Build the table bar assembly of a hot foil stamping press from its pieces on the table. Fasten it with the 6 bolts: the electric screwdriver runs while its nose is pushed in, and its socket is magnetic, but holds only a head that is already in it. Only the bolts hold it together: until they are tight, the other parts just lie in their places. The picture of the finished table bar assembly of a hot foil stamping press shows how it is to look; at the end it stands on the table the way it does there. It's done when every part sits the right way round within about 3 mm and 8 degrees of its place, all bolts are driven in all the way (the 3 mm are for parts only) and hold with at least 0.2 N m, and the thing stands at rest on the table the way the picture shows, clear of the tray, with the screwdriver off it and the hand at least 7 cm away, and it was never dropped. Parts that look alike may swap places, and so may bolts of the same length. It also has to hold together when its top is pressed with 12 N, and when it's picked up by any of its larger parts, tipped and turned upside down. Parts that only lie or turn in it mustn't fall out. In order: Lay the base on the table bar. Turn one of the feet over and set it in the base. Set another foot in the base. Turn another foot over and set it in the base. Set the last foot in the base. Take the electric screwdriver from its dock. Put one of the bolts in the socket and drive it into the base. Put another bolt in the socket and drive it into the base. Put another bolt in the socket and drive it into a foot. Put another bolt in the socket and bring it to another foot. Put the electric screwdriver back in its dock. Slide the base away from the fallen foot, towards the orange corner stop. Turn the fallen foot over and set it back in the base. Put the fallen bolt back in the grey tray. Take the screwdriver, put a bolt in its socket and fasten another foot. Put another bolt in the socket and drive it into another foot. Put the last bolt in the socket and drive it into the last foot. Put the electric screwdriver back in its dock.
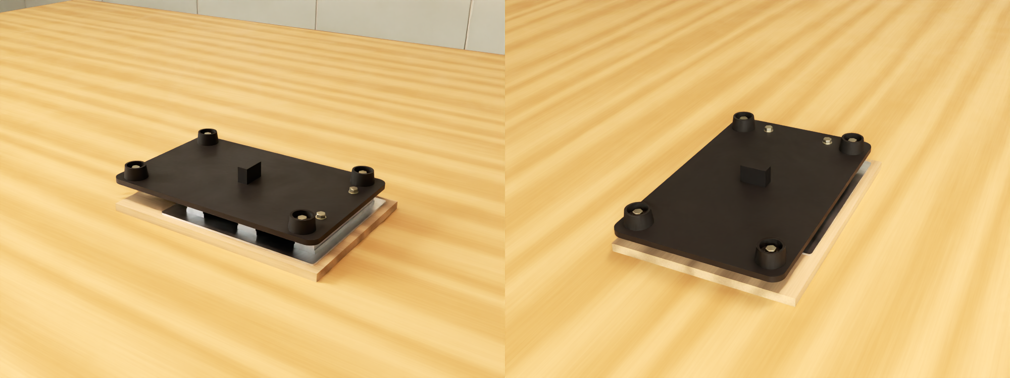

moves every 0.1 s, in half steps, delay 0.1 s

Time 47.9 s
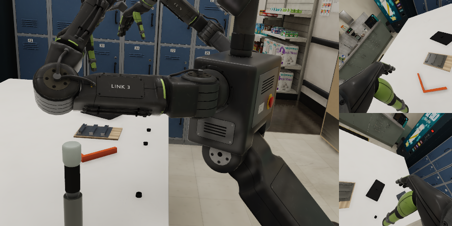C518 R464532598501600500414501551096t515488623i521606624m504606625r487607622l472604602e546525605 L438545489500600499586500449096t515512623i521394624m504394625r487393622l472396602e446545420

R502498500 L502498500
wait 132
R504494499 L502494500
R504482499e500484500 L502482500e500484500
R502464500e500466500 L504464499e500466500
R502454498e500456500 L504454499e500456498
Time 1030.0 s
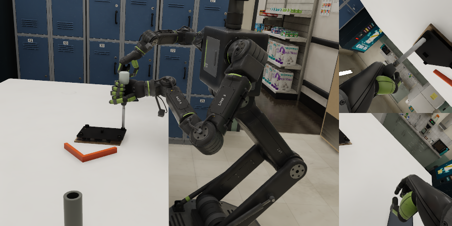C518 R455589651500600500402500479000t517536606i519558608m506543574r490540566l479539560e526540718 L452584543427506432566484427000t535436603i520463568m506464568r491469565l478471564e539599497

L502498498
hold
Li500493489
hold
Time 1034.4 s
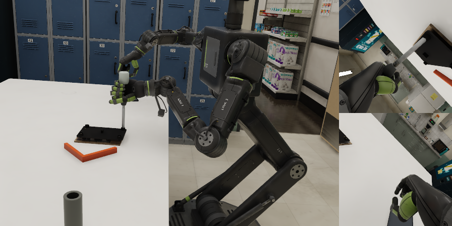C518 R455589651500600500402500479000t517536606i519558608m506543574r490540566l479539560e526541718 L452584544427506432566483427000t535436603i520463568m506464568r491469565l478471563e543605504

hold
Lm500491489
Li501493491e528528542
L502498500
hold
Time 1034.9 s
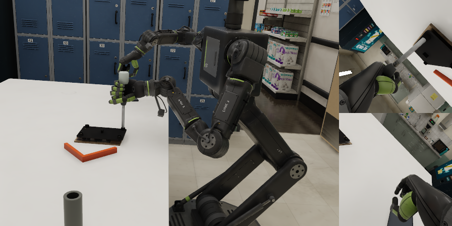C518 R455589651500600500402500479000t517536606i519558608m506543574r490540566l479539560e526540718 L452584544427506432566484427000t535436603i520463568m506464568r491469565l478470563e546607507

hold
Lr498489486
hold
hold
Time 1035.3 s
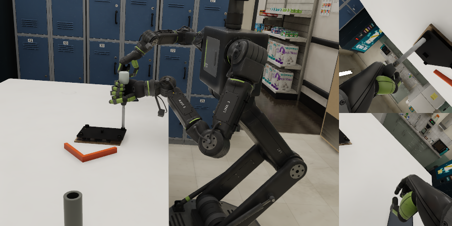C518 R455589651500600500402500479000t517536606i519558608m506543574r490540566l479539560e526540718 L452584544427506432566484427000t535436603i520462568m506464568r490469565l478470563e547608509

hold
Lm499491489r499489486
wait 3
Li502493490m500491489
hold
hold
Lr500489486
L502500500
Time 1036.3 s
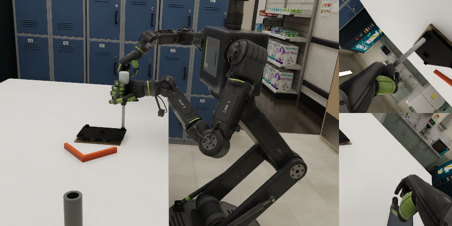C518 R455589651500600500402500479000t517536606i519558608m506543574r490540566l479539560e526540718 L452584544427506432566484427000t535436603i520463568m505464568r491469565l478470563e547608509

L502504500500500500500i501493490
L502506500m501491489
L502508498500500500500
hold
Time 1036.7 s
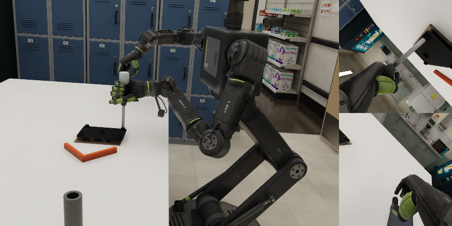C518 R455589651500600500402500479000t517536606i519558608m506543574r490540566l479539560e526540718 L452584544427505432566484427000t535436603i520463568m506464568r491469565l478471563e547608509

L502506498498500502500
hold
L502508500
Li500493490m500491489
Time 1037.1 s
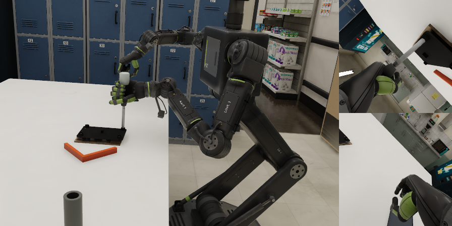C518 R456589651500600500402500479000t517536606i519558608m506543574r490540566l479539560e526540718 L452585544426504433566484427000t535436603i520463568m506464568r491469565l478471563e548608509

Lr499489486
L500506498
hold
hold
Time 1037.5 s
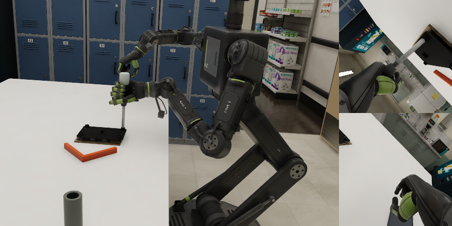C518 R456589651500600500402500479000t517536606i519558608m506543574r490540566l479539560e526540718 L452585544426504433566484427000t535436603i520463568m506464568r491469565l478470563e548608509

L502508498
hold
hold
hold
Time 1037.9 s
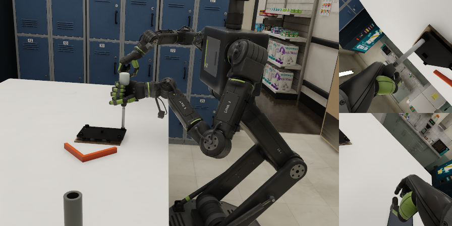C518 R456589651500600500402500479000t517536606i519558608m506543574r490540566l479539560e526540718 L452585544426505433566484427000t535436603i520463568m506464568r491469565l478471563e548608508

Li501493490
hold
Lm499491489r499489487
L500508500
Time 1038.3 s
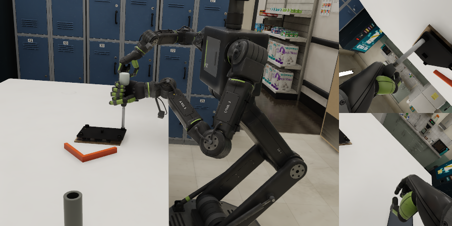C518 R456589651500600500402500479000t517536606i519558608m506543574r490540566l479539560e526540718 L452585544426505433566484427000t535436603i520463568m506464568r491469565l478471563e548608508

hold
hold
hold
Lm500491489
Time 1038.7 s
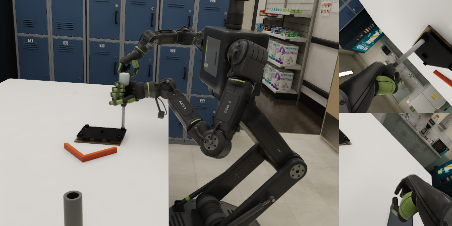C518 R456589651500600500402500479000t517536606i519558608m506543574r490540566l479539560e526540718 L452585544426505433566484427000t535436603i520463568m505464568r491469565l478470563e548608509

hold
Li502493491m501491489
L502508498
hold
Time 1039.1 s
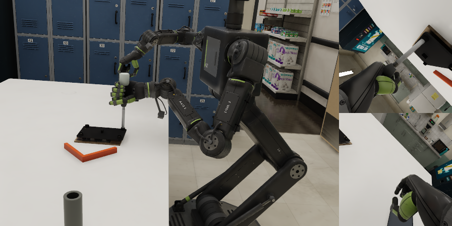C518 R456589651500600500402500479000t517536606i519558608m506543574r490540566l479539560e526540718 L452585544426504433566484427000t535436603i520463568m505464568r491469565l478471563e548608509

hold
hold
hold
Li501493490
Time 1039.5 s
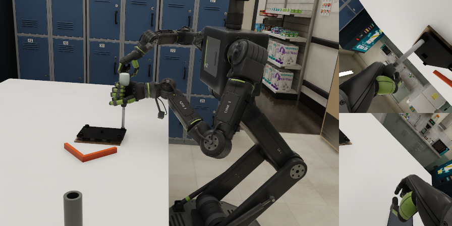C518 R456589651500600500402500479000t517536606i519558608m506543574r490540566l479539560e526540718 L452586544426504433566484427000t535436603i520463568m506464568r491469565l478471563e548608508

hold
L500508498
hold
hold
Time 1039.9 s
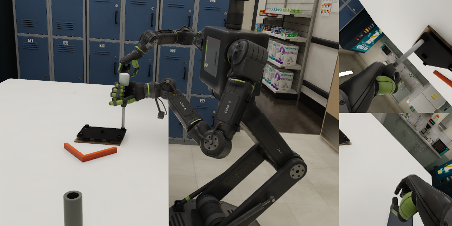C518 R456589651500600500402500479000t517536606i519558608m506543574r490540566l479539560e526540718 L452586544426505433566484427000t535436603i520463568m506464568r491469565l478471563e548608508

hold
Li500493491
hold
hold
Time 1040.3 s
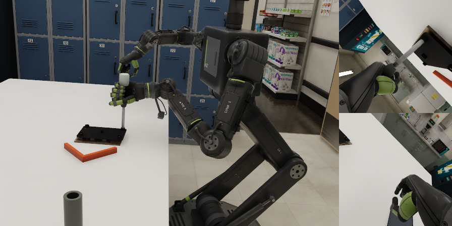C518 R456589651500600500402500479000t517536606i519558608m506543574r490540566l479539560e526540718 L452586544426505433566484427000t535436603i520463568m506464568r491469565l478470563e549608508

Lm500491489
L502508500
Ll500488484
hold
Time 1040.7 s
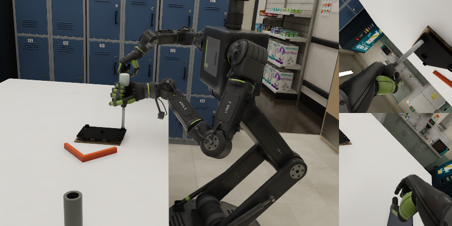C518 R456589651500600500402500479000t517536606i519558608m506543574r490540566l479539560e526540718 L452586544426505433566484427000t535436603i520462568m506464568r491469565l478470563e549609509

L500506498i501493490
hold
hold
hold
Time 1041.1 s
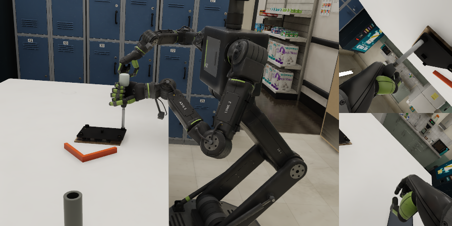C518 R456589651500600500402500479000t517536606i519558608m506543574r490540566l479539560e526540718 L452586544427505432566484427000t535436603i520463568m506464568r491469565l479471563e549609509

L500508500
hold
hold
Ll499489484
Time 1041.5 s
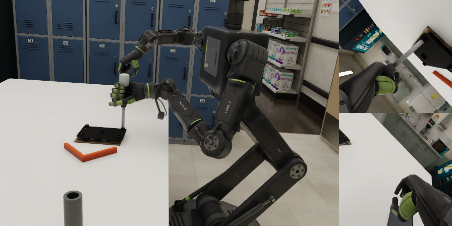C518 R456589651500600500402500479000t517536606i519558608m506543574r490540566l479539560e526540718 L452586544426505432566484427000t535436603i520463568m506464568r491469565l479470563e549609509

hold
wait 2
Lm499490489
L502506498i502493491
L502504498500496500500
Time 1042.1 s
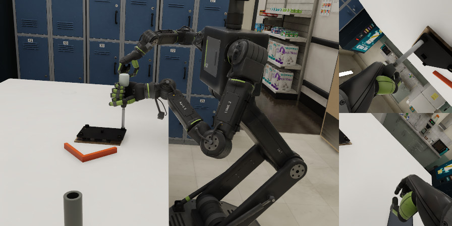C518 R456589651500600500402500479000t517536606i519558608m506543574r490540566l479539560e526540718 L452586544426505433566484427000t535436603i520463568m505464568r491469565l479471563e549609508

L502504498500494500500
L504504497500494500500
L506502497500492500500m500490489
L504500497500492500500i501493491
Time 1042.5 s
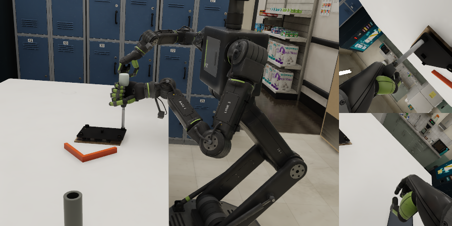C518 R455589651500600500402500479000t517536606i519558608m506543574r490540566l479539560e526540718 L452586543428505430568484429000t535436603i520463568m505464568r491469565l479471563e548609510

L504500499502494498500
L502498500l499488485
L500494502m501491489
L503492504
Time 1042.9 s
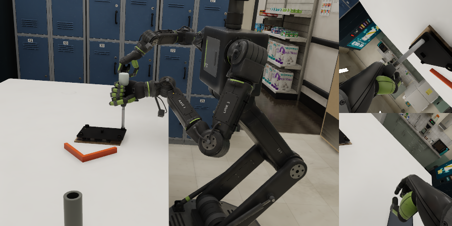C518 R455589651500600500402500479000t517536606i519558608m506543574r490540566l479539560e526540718 L453586543431506428571484431000t535436603i520462568m505464569r491469565l479470563e547609512

L503486504
L504482501
L504482501i500493490
L504490497
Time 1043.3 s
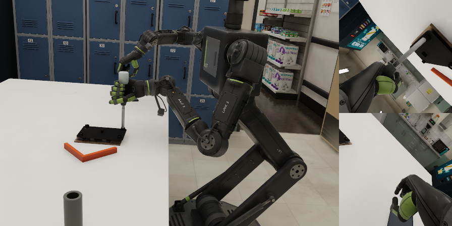C518 R455589651500600500402500479000t517536606i519558608m506543574r490540566l479539560e526540718 L453584543431505428571483431000t535436603i520462568m506464569r491468565l479470564e546609513

Lr499489486
Lm500491489
Ll499489484
hold
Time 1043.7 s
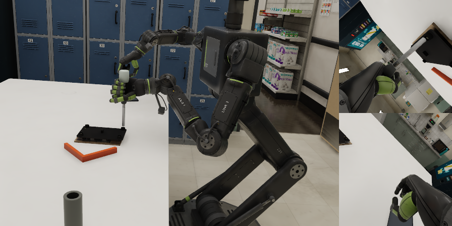C518 R455589651500600500402500479000t517536606i519558608m506543574r490540566l479539560e526540718 L453583543431506427571484432000t535436603i520462568m506464568r491469565l478470563e546609513

Li501493490
hold
hold
hold
Lm499491489
hold
hold
hold
hold
Lm500491489
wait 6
Lm501491489
hold
hold
hold
hold
Lm500491489
hold
Li502493490
hold
hold
Li501493490
hold
hold
hold
Lm499491489
hold
hold
hold
Li500493490
hold
hold
Lm500491488
hold
Li501493490
hold
hold
Lm501491489
hold
hold
hold
L502486498
L501468494m500491489
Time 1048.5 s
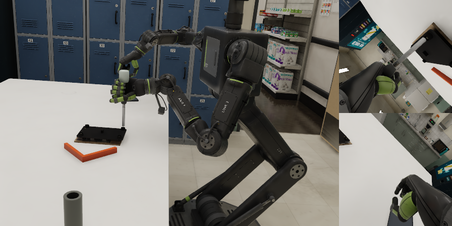C518 R455589651500600500402500479000t517536606i519558608m506543574r490540566l479539560e526540718 L453583543431506427571483432000t535436603i520462568m506464568r491469565l478470563e546609513

L501458478500498500500
L504460455502494500500
L504466431502488500500
L504466415502486500500
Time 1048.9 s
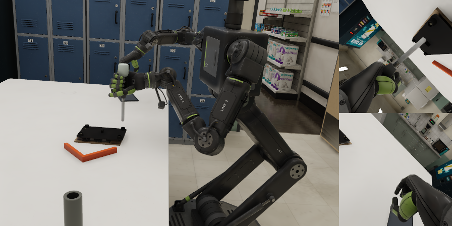C518 R455589651500600500402500479000t517536606i519558608m506543574r490540566l479539560e526540718 L453575536434506425573484434000t535436603i520462568m506464568r491469565l478470563e543607511

L503468407500486500500
L503470407500486500500
L505474408502486500500
L507474406502486500500
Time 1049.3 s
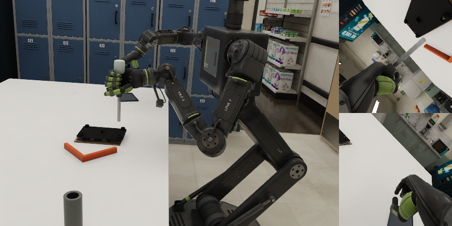C518 R455589651500600500402500478000t517536606i519558608m506543574r490540566l479539560e526540718 L453569516442506419580484442000t535436603i520462568m506464568r491469565l478470563e544604502

L506476404500484500500m499491489
L506476404500484500500
L506478404502486500500l500489484
L504478404502486500500
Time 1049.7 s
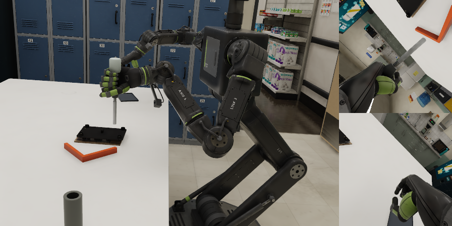C518 R455589651500600500402500479000t517536606i519558608m506543574r490540566l479539560e526540718 L454564495452505413586484451000t535436603i520462568m505464568r491469565l478470563e547599492

L503478405502486500500
L503480405502486500500
L504480404500486500500
L506480402500484500500m500491489
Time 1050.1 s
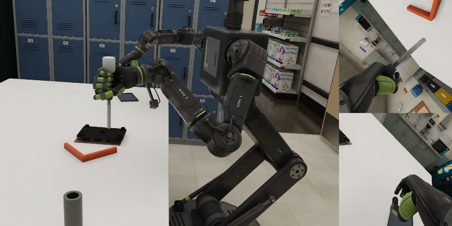C518 R455589651500600500402500479000t517536606i519558608m506543574r490540566l479539560e526540718 L455560474461506408591484461000t535436603i520462568m505464568r491469565l479470563e550594484

L508482402502486500500
L508486402502486500500
L510488400500486500500l499489484
L510490400500486500500
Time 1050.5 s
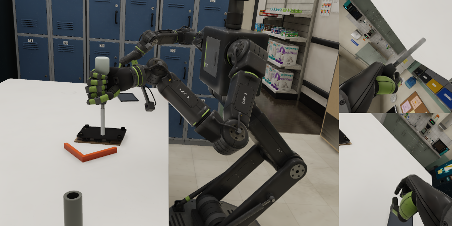C518 R455589651500600500402500479000t517536606i519558608m506543574r490540566l479539560e526540718 L456558451472506404594484471000t535436603i520462568m505464568r491469565l479470563e552588477

L510492402502486500500
L506496402502486500500i502493490
L503496405500486500500m501491489
L499494405500486500500
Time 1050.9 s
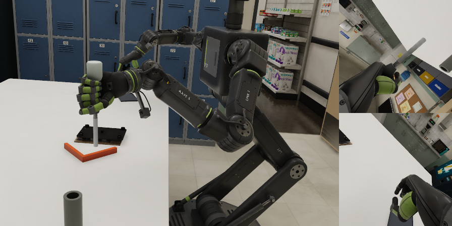C518 R455589651500600500402500479000t517536606i519558608m506543574r490540566l479539560e526540718 L457557429483506402597483482000t535436603i520463568m505464568r491469565l479471563e554584473

L499494405500486500500i501493490
L503496405500486500500
L505496406500486500500
L507494410502486500500
